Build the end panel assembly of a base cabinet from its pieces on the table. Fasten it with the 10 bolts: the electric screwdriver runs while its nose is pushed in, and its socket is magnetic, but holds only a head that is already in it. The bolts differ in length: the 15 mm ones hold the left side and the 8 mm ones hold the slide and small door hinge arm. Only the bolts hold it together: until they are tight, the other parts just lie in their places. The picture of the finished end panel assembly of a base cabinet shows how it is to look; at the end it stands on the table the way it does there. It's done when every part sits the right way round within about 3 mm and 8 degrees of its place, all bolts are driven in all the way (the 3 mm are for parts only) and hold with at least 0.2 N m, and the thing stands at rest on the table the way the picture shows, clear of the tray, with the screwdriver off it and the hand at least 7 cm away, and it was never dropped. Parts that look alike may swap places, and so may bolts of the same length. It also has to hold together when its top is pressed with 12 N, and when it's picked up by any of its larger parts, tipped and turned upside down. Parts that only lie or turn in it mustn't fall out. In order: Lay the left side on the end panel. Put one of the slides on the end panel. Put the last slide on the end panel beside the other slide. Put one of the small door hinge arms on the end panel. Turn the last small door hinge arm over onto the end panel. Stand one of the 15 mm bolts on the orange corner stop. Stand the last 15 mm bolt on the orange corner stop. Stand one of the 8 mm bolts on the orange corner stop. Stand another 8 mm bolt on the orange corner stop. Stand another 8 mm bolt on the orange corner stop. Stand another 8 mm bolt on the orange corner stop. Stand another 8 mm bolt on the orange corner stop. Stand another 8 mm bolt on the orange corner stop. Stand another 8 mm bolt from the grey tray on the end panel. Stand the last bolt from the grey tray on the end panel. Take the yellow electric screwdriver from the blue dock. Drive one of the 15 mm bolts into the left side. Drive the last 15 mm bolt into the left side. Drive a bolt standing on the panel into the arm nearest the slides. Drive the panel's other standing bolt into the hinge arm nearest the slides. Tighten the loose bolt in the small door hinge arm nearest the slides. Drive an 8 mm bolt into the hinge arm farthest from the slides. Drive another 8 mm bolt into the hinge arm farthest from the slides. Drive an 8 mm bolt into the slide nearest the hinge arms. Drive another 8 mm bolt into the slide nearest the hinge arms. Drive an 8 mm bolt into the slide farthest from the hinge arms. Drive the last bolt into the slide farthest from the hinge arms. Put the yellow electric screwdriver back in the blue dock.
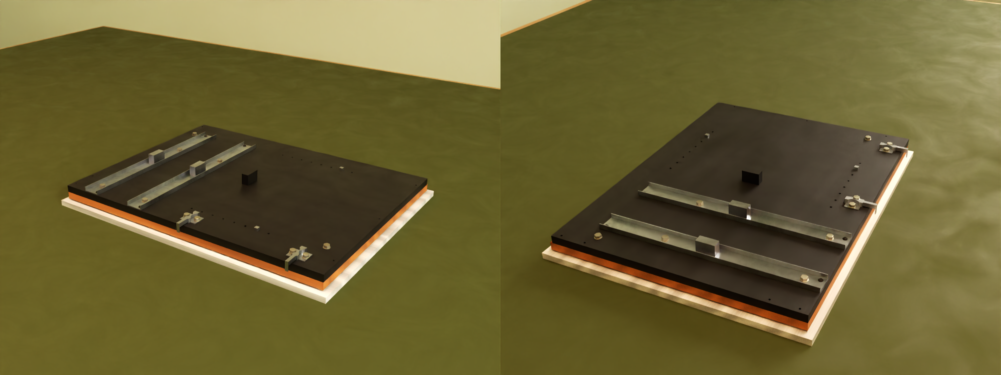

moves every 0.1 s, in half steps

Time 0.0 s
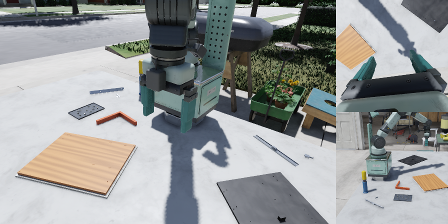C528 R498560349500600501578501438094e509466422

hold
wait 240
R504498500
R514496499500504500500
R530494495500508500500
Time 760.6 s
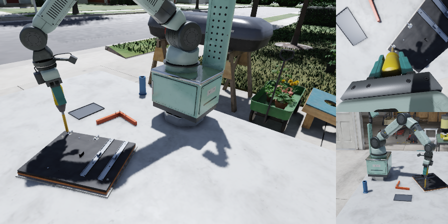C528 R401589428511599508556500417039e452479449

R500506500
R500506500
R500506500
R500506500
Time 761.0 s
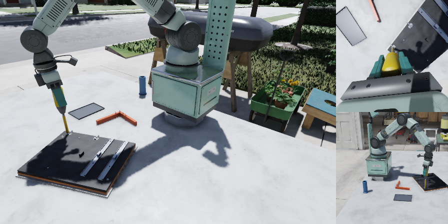C528 R401591428512599508556500417039e452479448

R500506500
R500510500
hold
R500508502
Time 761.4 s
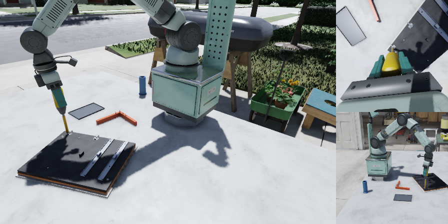C528 R401591428512599508556500417039e451480448

hold
hold
hold
hold
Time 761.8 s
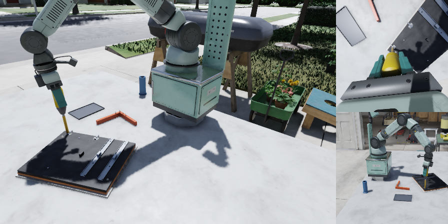C528 R401592429512599508556500417039e451480448

hold
hold
hold
hold
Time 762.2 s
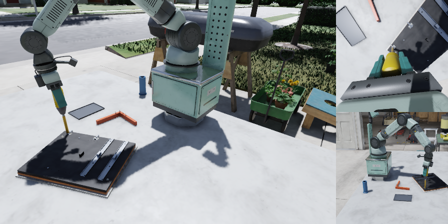C528 R401592429512599508556500417039e451480448

hold
R500506500
hold
hold
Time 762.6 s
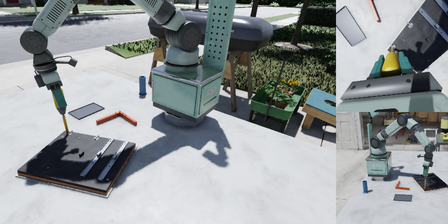C528 R401592428512599508556500417039e451480448

hold
hold
hold
R500508500
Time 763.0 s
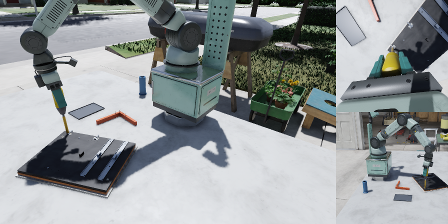C528 R401592428512599508556500417039e451480448

hold
hold
hold
hold
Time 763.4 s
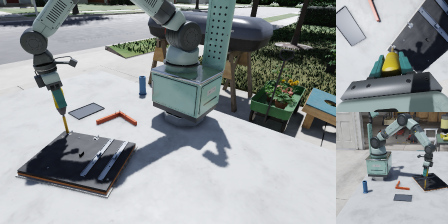C528 R401592428512599508556500417039e451480448

hold
hold
hold
hold
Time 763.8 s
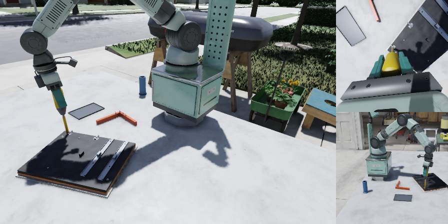C528 R401592428512599508556500417039e451480448

hold
hold
R500506502
hold
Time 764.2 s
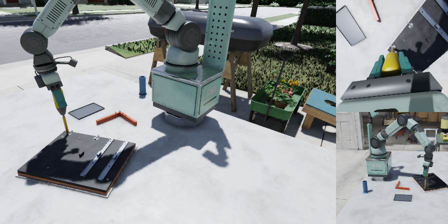C528 R401592428512599508557500418039e451480448

hold
R500506500
hold
hold
hold
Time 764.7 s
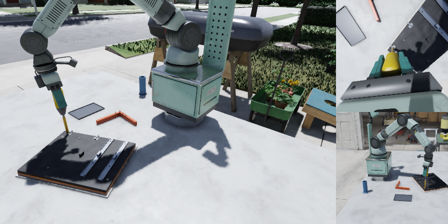C528 R401592428512599508556500417039e451480448

R502508500
hold
hold
R500506502
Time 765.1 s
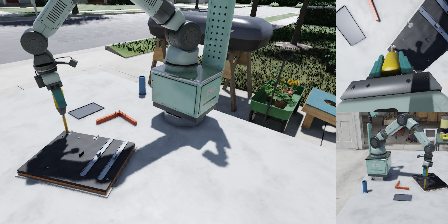C528 R401592428512599508556500417039e451480448

hold
hold
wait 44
R500504500
R502500500
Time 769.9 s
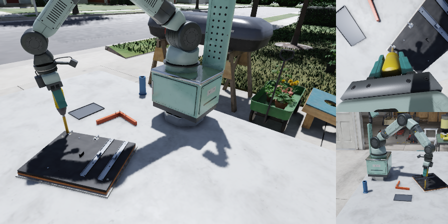C528 R401592428512599508556500417039e451480448

R502496500
R502488500
R504476502
R510462510
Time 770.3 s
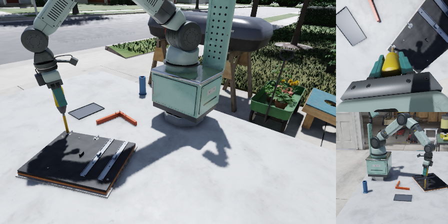C528 R402590429511599508556500417039e452478449

R521460523500502500500
R534464538500506500500
R549470558500506500500
R559478573500506498500
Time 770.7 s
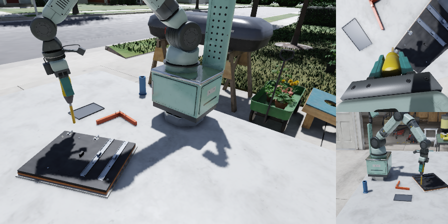C528 R409582437511599507554500416039e459469454

R563484581500506498500
R564490583502508500500
R568498587502508500500
R568504585500508500500
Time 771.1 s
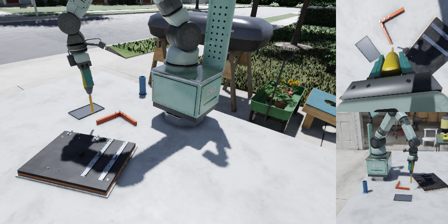C528 R423581454512599507549501413039e467460463

R564510585500508498500
R557516575502506498500
R548520556502504500500
R536518538500504500500
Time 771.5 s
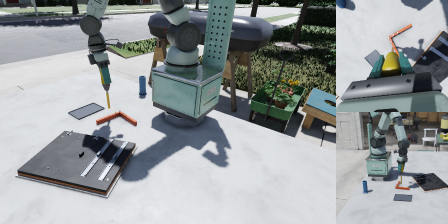C528 R435584470512599507545501411039e471457469

R523512521
R510506508
hold
R500498500
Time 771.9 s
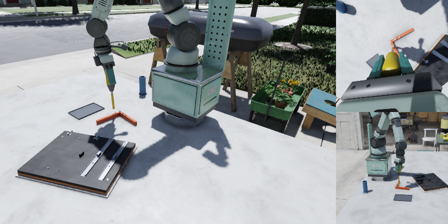C528 R439586473513599506544500410039e471457471

hold
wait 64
R504504500
R508512500
R510516500
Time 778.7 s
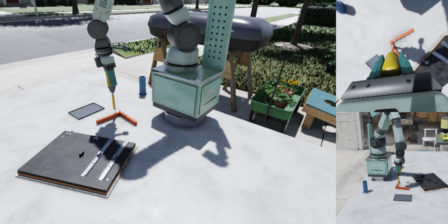C528 R440588473513599506544500410039e470457470

R508510500
hold
R500498500
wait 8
R500500500
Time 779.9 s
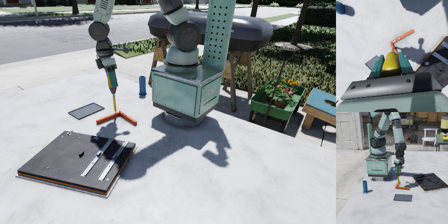C528 R440589473513599506544500410039e469458470

hold
R500500500
R500500500
hold
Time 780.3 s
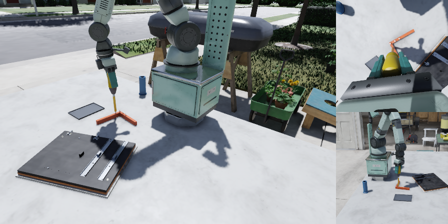C528 R440590473513599506544500410039e468458470

R500500500
hold
R500500500
hold
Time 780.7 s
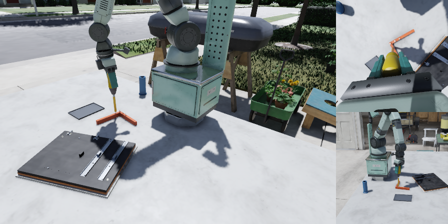C528 R440590473513599506544500410039e468458470

R500500500
hold
R500500500
hold
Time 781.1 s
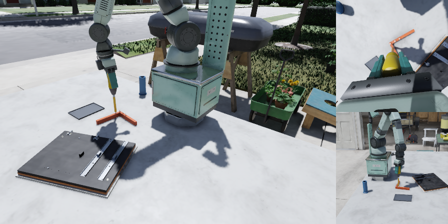C528 R440590473513599506544500410039e468458470

R500500500
R500500500
R500498500
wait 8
R500496500
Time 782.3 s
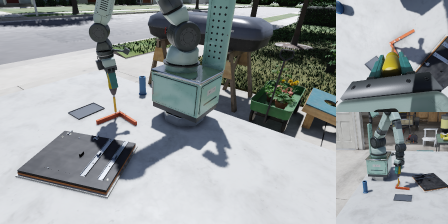C528 R440591473513599506544500410039e468459470

R500494500
R500490500
R500486500
R500480498
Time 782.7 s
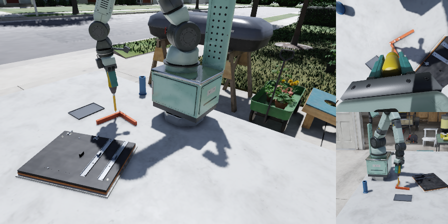C528 R440588473513599506544500410039e469458470

R500472494
R499468480
R496466462
R493468442
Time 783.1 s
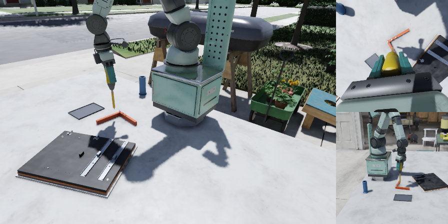C528 R440582467513599507544500410039e475455469

R493472424
R494480412
R496486404
R502494402
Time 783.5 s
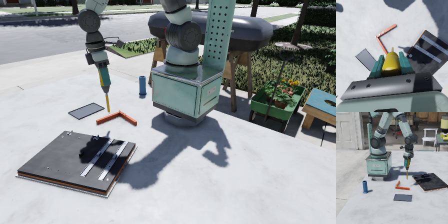C528 R439578448513599507544501410039e478455462

R508498400
R514506403
R522512405
R526518417
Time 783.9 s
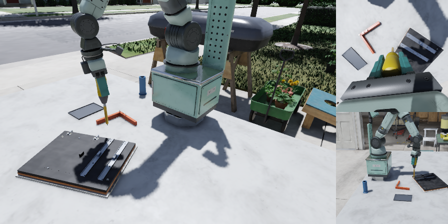C528 R443580427513599507544501410039e478458452

R525520433
R518520451498500500500
R514522465
R507520480
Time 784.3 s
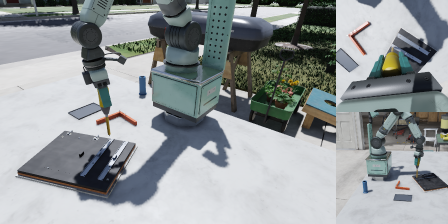C528 R446585417513599506544500410039e477461445

R504518492
R500510498
R500506500
hold
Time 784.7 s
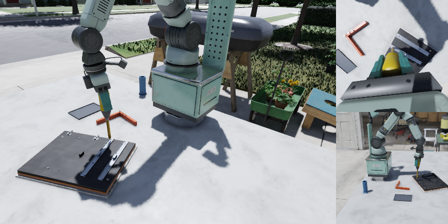C528 R447588417513599506544500410039e475463443

R500500500
hold
hold
hold
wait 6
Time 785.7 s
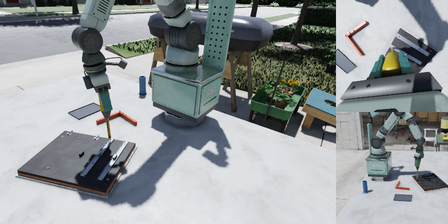C528 R446588417513599506544500410039e475463443

hold
hold
hold
hold
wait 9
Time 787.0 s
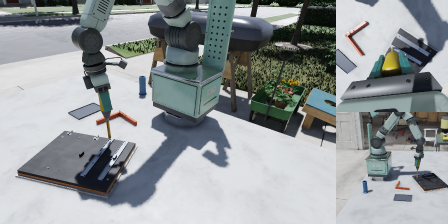C528 R446588417513599506544500410039e475463443

hold
hold
hold
hold
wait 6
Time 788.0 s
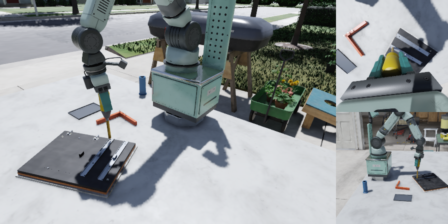C528 R446588417513599506544500410039e475463443

hold
hold
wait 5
R500500500
R500504498
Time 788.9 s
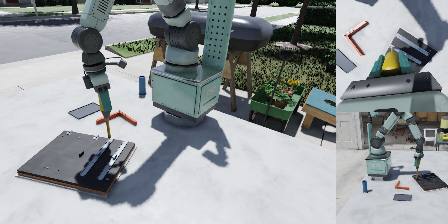C528 R446588417513599506544500410039e475463443

R502504498
hold
hold
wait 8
R500502500
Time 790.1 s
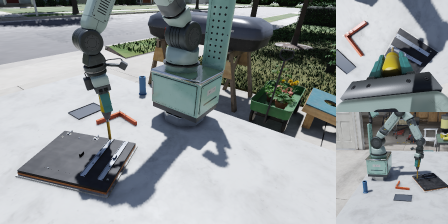C528 R447589416513599506544500410039e475464443

R500506500
R500506500
R500506500
R500506500
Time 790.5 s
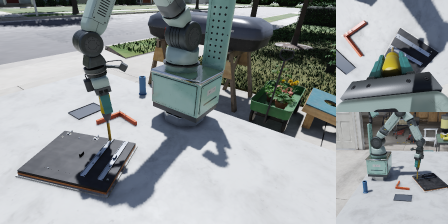C528 R447591416513599506544500410039e474464442

R500506500
R500506502
R500510502
hold
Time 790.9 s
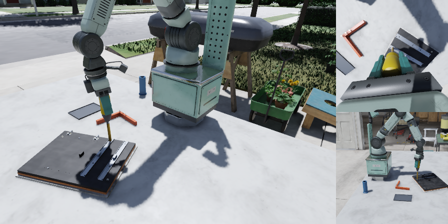C528 R447592416513599506544500410039e473465442

hold
hold
R500506500
hold
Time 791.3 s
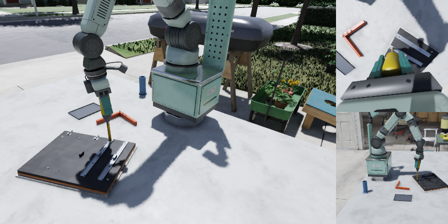C528 R447592416513599506544500410039e473465442

hold
hold
hold
hold
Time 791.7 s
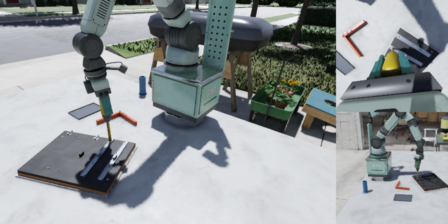C528 R447592416513599506544500410039e473465442

hold
hold
hold
R500506502
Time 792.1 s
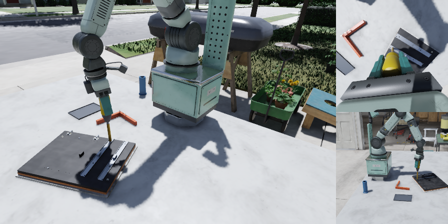C528 R447592416513599506544500410039e473465442

hold
hold
hold
hold
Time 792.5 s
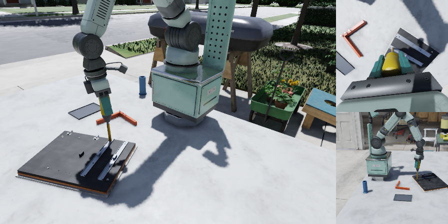C528 R447592416513599506544500410039e473465442

R502506500
hold
hold
hold
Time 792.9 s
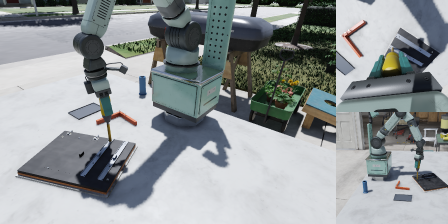C528 R447592416512599506544500410039e473465441

hold
hold
hold
hold
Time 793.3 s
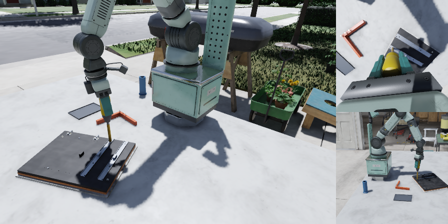C528 R447592416512599506544500410039e473465441

R500506502
hold
hold
hold
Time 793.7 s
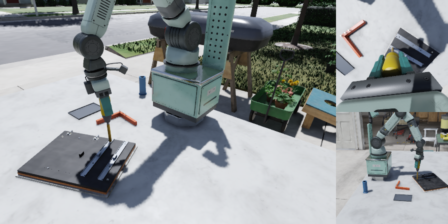C528 R447592416513599506544500410039e473465442

hold
hold
R500506500
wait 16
R500504502
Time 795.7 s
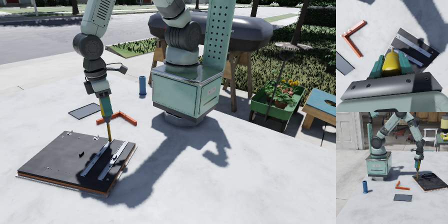C528 R447592416513599506544500410039e473466441

R500502502
R502496502
R502492502
R500484504
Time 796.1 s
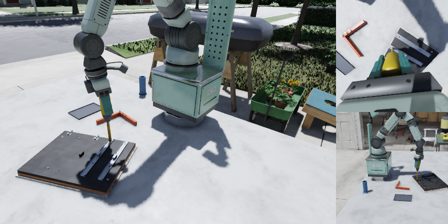C528 R447591416512599506544500410039e474465442

R498470508
R495464522502498500500
R494464536500494500500
R495468558500490500500
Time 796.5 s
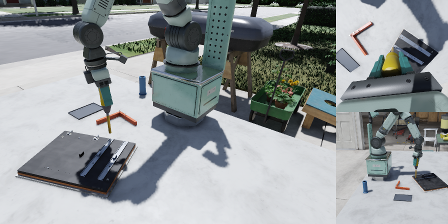C528 R446584422512599506547500411039e476461447

R495474576500486500500
R496480592500484500500
R496486600500482500500
R501494604502482500500
